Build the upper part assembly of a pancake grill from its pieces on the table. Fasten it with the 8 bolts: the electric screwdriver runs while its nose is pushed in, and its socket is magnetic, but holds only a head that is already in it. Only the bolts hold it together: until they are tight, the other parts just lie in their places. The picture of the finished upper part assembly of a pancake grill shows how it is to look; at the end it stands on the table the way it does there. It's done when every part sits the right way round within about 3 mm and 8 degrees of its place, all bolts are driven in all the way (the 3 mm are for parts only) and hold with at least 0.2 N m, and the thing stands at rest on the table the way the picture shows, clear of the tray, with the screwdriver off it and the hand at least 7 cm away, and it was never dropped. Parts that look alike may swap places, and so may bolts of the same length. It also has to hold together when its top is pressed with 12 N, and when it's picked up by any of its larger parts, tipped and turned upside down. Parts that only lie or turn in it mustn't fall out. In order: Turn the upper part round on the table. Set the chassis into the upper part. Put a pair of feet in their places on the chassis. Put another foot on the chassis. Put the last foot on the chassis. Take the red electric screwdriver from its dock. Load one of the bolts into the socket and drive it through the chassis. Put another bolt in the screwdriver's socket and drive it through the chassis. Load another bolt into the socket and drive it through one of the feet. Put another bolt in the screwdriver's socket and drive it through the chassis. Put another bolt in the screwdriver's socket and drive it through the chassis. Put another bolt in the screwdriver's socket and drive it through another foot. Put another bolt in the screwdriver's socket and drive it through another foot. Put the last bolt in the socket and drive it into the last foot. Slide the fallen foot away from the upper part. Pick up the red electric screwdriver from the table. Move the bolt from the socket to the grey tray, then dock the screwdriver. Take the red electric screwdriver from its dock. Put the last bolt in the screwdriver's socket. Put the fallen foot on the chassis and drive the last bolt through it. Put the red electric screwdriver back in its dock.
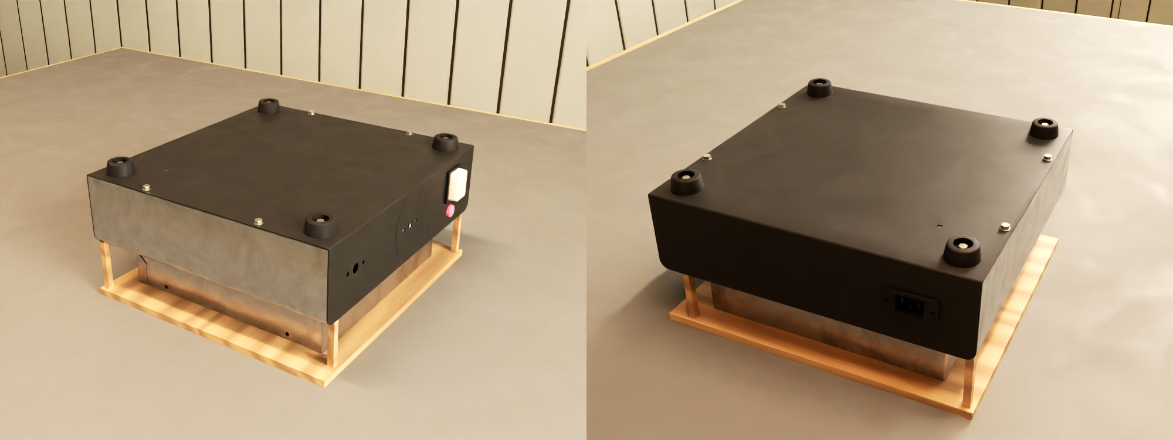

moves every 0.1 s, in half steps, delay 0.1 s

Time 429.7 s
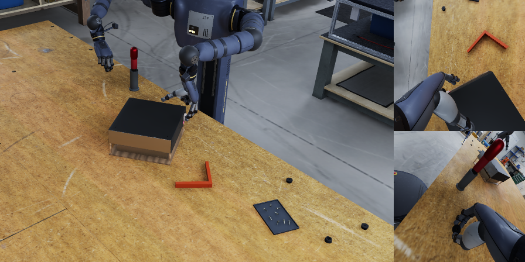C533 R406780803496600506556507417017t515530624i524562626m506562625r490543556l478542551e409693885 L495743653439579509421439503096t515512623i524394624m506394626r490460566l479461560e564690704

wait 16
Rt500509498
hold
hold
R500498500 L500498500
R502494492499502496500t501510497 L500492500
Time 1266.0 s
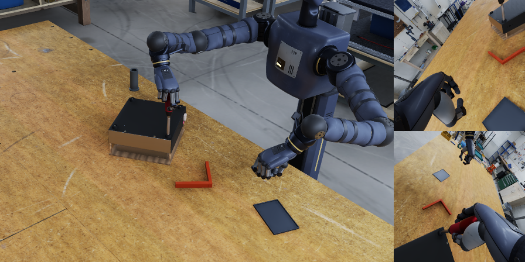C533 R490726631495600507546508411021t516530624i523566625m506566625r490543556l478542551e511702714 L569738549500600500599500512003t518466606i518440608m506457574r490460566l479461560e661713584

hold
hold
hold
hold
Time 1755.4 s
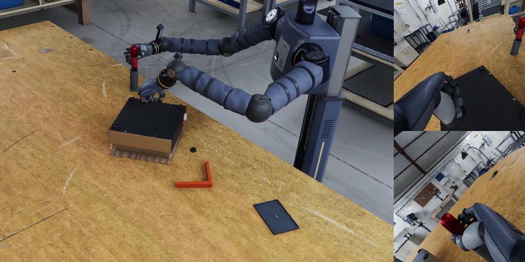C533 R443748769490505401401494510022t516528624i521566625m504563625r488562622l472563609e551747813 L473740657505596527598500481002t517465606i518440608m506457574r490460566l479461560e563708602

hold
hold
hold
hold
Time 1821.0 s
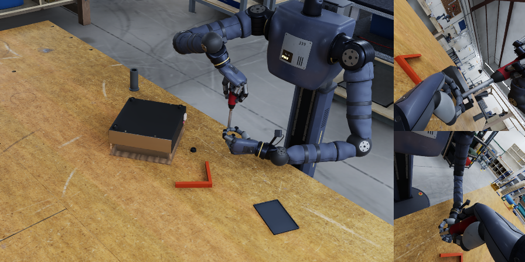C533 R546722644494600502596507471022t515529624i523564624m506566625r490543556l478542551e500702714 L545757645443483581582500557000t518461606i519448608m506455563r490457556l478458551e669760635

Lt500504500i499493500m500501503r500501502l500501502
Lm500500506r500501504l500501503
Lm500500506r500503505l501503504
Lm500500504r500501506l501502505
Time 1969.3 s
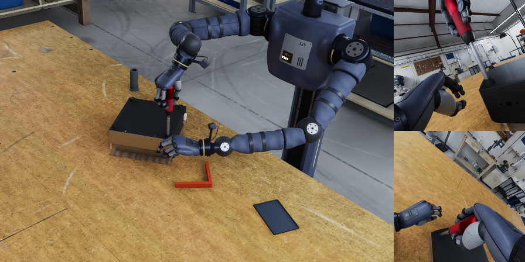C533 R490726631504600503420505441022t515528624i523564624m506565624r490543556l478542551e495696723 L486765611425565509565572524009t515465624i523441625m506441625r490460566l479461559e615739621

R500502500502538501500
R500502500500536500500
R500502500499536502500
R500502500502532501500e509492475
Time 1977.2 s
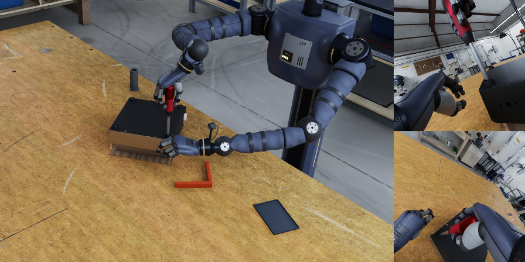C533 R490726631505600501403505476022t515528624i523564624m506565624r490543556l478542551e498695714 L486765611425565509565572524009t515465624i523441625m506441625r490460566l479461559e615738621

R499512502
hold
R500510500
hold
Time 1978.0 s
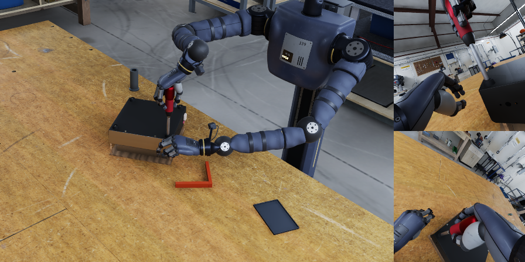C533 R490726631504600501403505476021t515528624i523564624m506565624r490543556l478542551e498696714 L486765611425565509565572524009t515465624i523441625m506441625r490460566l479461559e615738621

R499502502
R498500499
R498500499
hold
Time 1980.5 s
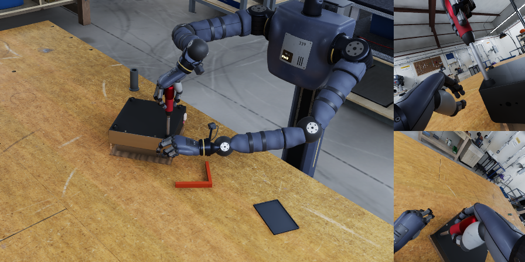C533 R490726631505600501403505476021t515528624i523564624m506565624r490543556l478542551e498695714 L486765611425565509565572524009t515465624i523441625m506441625r490460566l479461559e615738621

hold
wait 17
Rm501493497
hold
hold
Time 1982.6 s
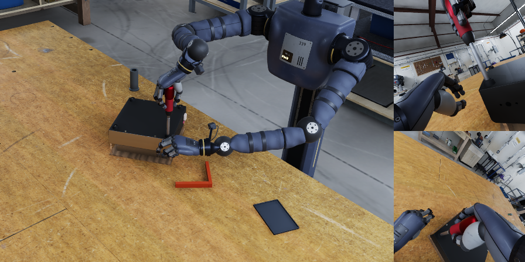C533 R490726631505600501403505476022t515528624i523564624m506565624r490543556l478542551e498695714 L486765611425565509565572524009t515465624i523441625m506441625r490460566l479461559e615738621

hold
hold
hold
hold
hold
hold
Rt501519494
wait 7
Rt502522493m499492497
Rt503532487i498484494m499487494
R500504500t504533486m499486494
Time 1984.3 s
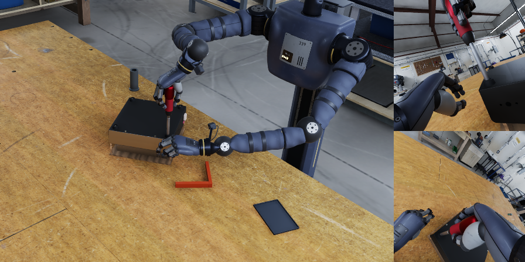C533 R490726631505600502403505476022t515528624i523564624m507565624r490543556l478542551e498695714 L486765611425565509565572524009t515465624i523441625m506441625r490460566l479461559e615738621

R500506500t504535485i498482493m499484493
R500508500
R500510500
R500510500
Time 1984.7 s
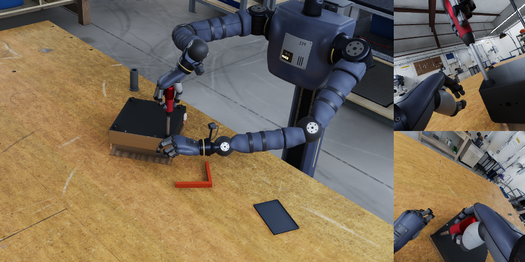C533 R490726631505600501403505476021t515529624i523564624m506565624r490543556l478542551e498695714 L486765611425565509565572524009t515465624i523441625m506441625r490460566l479461559e615738621

R500512500
hold
hold
hold
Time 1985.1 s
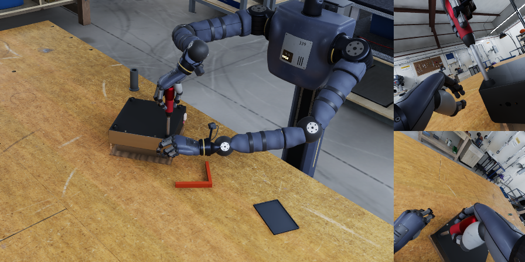C533 R490727631504600501403505476021t515529624i523564624m506565624r490543556l478542551e498696714 L486765611425565509565572524009t515465624i523441625m506441625r490460566l479461559e615738621

R500510500
hold
R499510502
R498510501
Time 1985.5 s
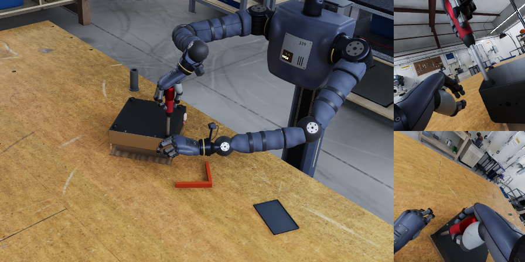C533 R490727631504600501403505476021t515529624i523564624m506565624r490543556l478542551e498696714 L486765611425565509565572524009t515465624i523441625m506441625r490460566l479461559e615738621

hold
Rm499484494
R500510500
hold
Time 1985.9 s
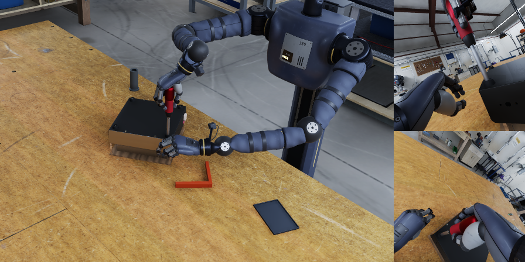C533 R490727631505600501403505476021t515529624i523564624m506565624r490543556l478542551e498696714 L486765611425565509565572524009t515465624i523441625m506441625r490460566l479461559e615738621

R500510500
hold
R498510499
R498512499t504534486
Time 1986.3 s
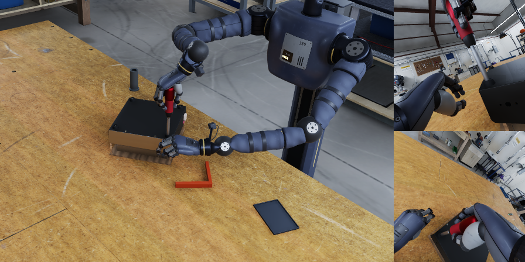C533 R490727631504600501403505476021t515529624i523564624m506565624r490543556l478542551e498696714 L486765611425565509565572524009t515465624i523441625m506441625r490460566l479461559e615738621

hold
Rm500485494
Ri497483494
R499510502
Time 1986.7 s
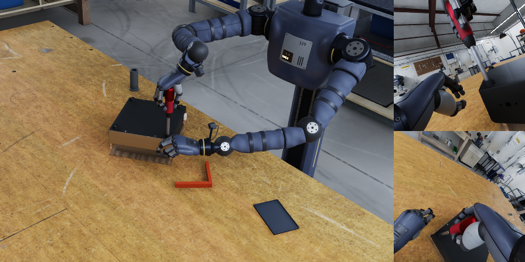C533 R490728631504600501403505476021t515528624i523563624m506565624r490543556l478542551e498696714 L486765611425565509565572524009t515465624i523441625m506441625r490460566l479461559e615738621

Rt504533486
R500510500i498483494
Rm500486494
Rt504533487
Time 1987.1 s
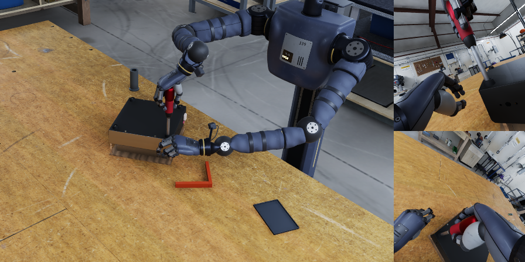C533 R490728631504600501403505476021t515528624i523564624m506565625r490543556l478542551e498696714 L486765611425565509565572524009t515465624i523441625m506441625r490460566l479461559e615738621

R500510500
hold
Rt510532487i498487495r500499500
Rt512531489m498486495
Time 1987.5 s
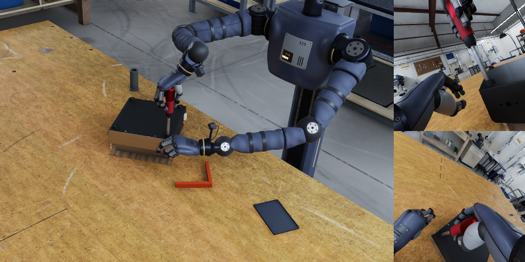C533 R490728630505600501403505476021t511528624i523562624m507566625r490544556l478542551e498696714 L486765611425565509565572524009t515465624i523441625m506441625r490460566l479461559e615738621

Rt509530489i498487495m499487495
hold
hold
Rt508530489
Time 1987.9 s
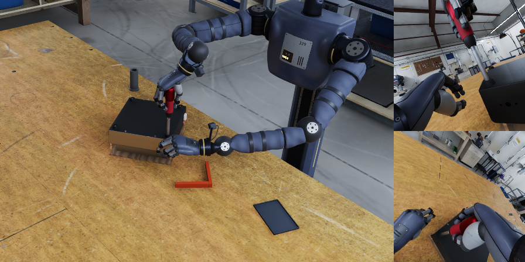C533 R490728631505600501403505476021t513528624i524562624m507565625r490543556l478541551e498696714 L486765611425565509565572524009t515465624i523441625m506441625r490460566l479461559e615738621

R500506500
R499504502t509531488
R498500501
R498498501
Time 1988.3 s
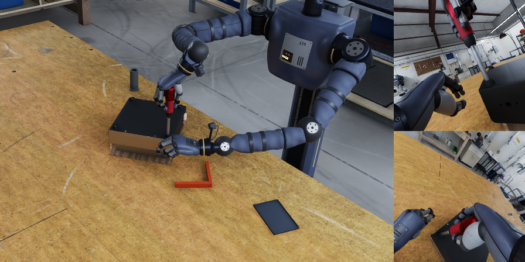C533 R490727631505600501403505476021t514528624i524563624m507565625r490543556l478541551e498696714 L486765611425565509565572524009t515465624i523441625m506441625r490460566l479461559e615738621

R500500500t508532488i497486495m499486495
R500500500i497485494
Rt505532488
Rt504531488
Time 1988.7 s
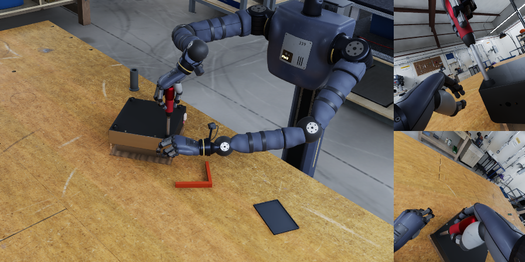C533 R490727631505600502403505476021t517528624i524564624m507565625r490543556l478541551e498696714 L486765611425565509565572524009t515465624i523441625m506441625r490460566l479461559e615738621

Rt504530488m499488494
Ri497485495
hold
Rt504531488
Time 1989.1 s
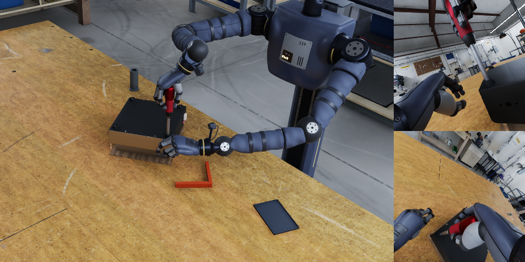C533 R490727631505600502403505476021t517528624i523564624m507564624r490543556l478541551e498696714 L486765611425565509565572524009t515465624i523441625m506441625r490460566l479461559e615738621

Rt504532487i498484494m499487494
hold
Rt503532487
hold
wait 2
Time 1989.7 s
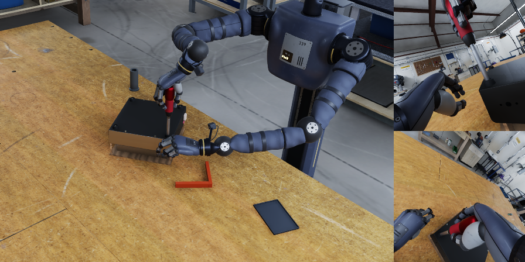C533 R490727631505600502403505476021t517528624i523564624m506564624r490543556l478541551e498696714 L486765611425565509565572524009t515465624i523441625m506441625r490460566l479461559e615738621

hold
hold
hold
hold
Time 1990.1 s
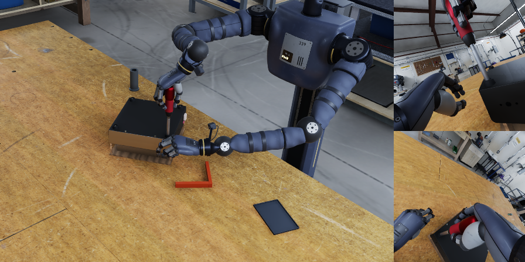C533 R490727631505600502403505476021t517528624i523564624m506564624r490543556l478541551e498696714 L486765611425565509565572524009t515465624i523441625m506441625r490460566l479461559e615738621

Rt503532487
hold
Rt502532487
hold
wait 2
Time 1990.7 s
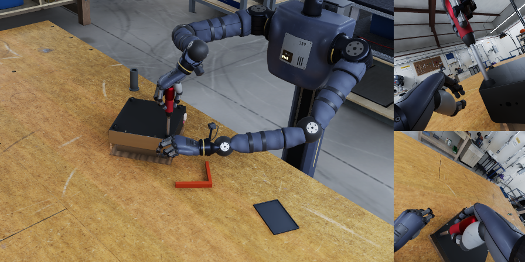C533 R490727631505600502403505476021t516528624i523564624m506565624r490543556l478541551e498696714 L486765611425565509565572524009t515465624i523441625m506441625r490460566l479461559e615738621

Rm500487495
hold
Rt502531488
hold
hold
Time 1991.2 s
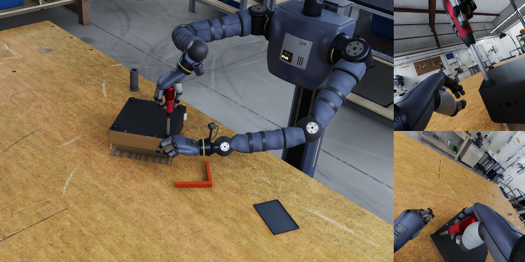C533 R490727631505600502403505476021t516528624i523564624m507565625r490543556l478541551e498696714 L486765611425565509565572524009t515465624i523441625m506441625r490460566l479461559e615738621

hold
hold
hold
Ri498485495
hold
hold
Rt502530489m499487495
hold
Rm499488495
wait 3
Rt502529489
Ri497486495
hold
Rt502530489
Ri498485495m499487495
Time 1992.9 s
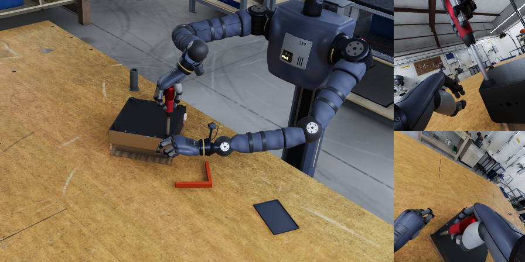C533 R490727631505600501403505476021t516528624i523564624m506565625r490543556l478541551e498696714 L486765611425565509565572524009t515465624i523441625m506441625r490460566l479461559e615738621

Rt502531488
hold
hold
Rt502530488
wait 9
Rt501529489m500488495
R500500500t501527490i498487495m500489495
R500498500t501525492i498487496
R500496500t501524492i498488496m500490496
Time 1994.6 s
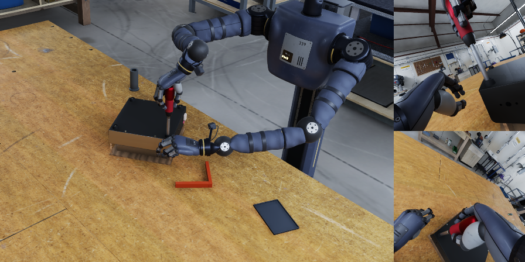C533 R490727631505600501403505476021t516528624i523564624m506565625r490543556l478541551e498696714 L486765611425565509565572524009t515465624i523441625m506441625r490460566l479461559e615738621

R500492500
R500488500t500523492m500491496
R500480500i498489496
R498470501
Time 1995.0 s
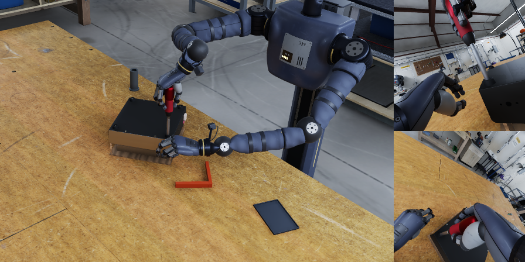C533 R489726631505600502403505476022t516528624i523564625m506565625r490543556l478542551e498696714 L486765611425565509565572524009t515465624i523441625m506441625r490460566l479461559e615738621

R495468505t501522493
R492466506
R492468506
R495474505i499489497
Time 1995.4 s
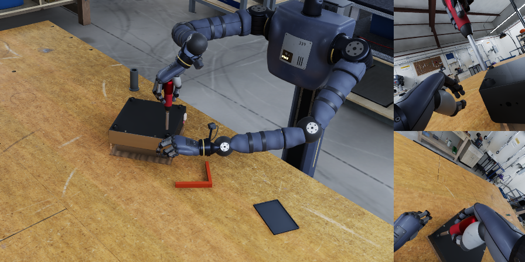C533 R488720632505600502403505477022t515528624i523564624m506565625r490543556l478542551e498693714 L486765611425565509565572524009t515465624i523441625m506441625r490460566l479461559e615738621

R497480503
R498486501
hold
hold
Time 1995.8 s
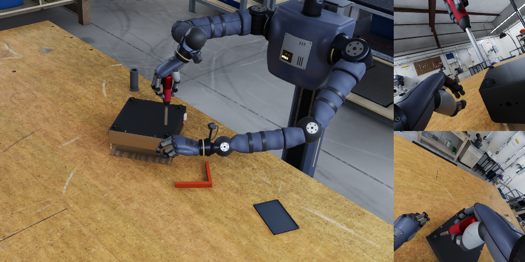C533 R487716632505600502403505476022t515528624i524564625m506565625r490543556l478542551e498691714 L486765611425565509565572524009t515465624i523441625m506441625r490460566l479461559e615738621

R502498501
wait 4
Rt502522493
hold
hold
hold
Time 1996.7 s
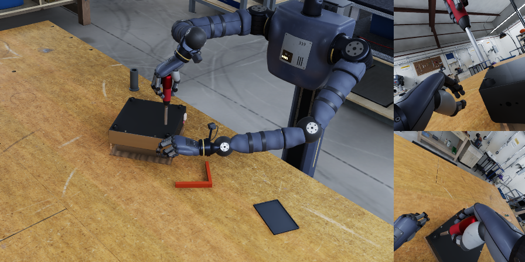C533 R487716632505600502403505476022t515528624i524564625m506565625r490543556l478541551e498691714 L486765611425565509565572524009t515465624i523441625m506441625r490460566l479461559e615738621

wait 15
Rt502523493
hold
hold
Ri498489496
hold
hold
hold
hold
hold
hold
hold
hold
hold
hold
hold
hold
hold
hold
Rt503523493
hold
hold
